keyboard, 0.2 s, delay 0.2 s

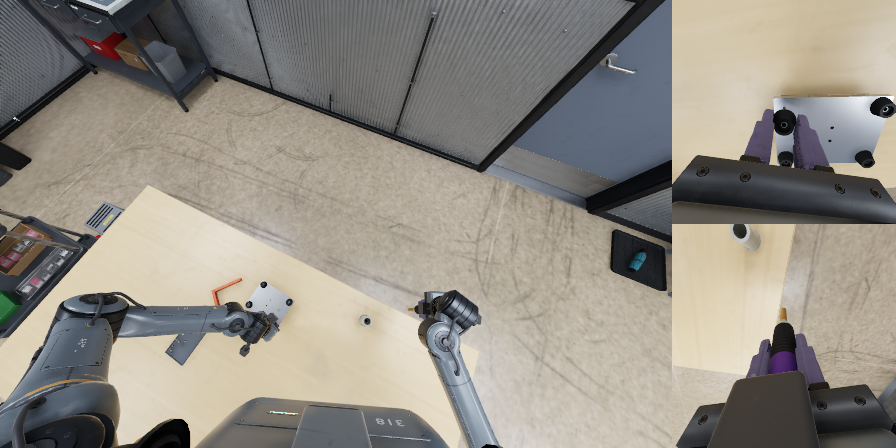R 284 773 4, 0 100 0, 7 0 100, 29. L -250 960 -48, 1 100 0, -72 0 69, 27. Base. Camera 1056, 0 93 36, 100 0 0

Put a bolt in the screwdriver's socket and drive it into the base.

R> x29 L> f11 w1 z17
